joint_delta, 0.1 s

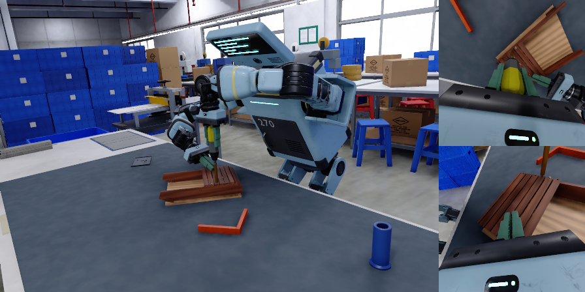R joints 96 51 -85 112 -57 42 -66, 422 -63 72, -15 86 -49, 99 17 0, 4. L joints 141 23 -98 96 108 -89 77, 498 71 218, 0 0 -100, 10 -100 0, 33. Torso joints 350. Base. Camera 1129 1002 513, -56 -79 -27, -80 59 -8

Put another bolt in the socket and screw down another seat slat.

R500499497499497500502503 L497498499498499501499467
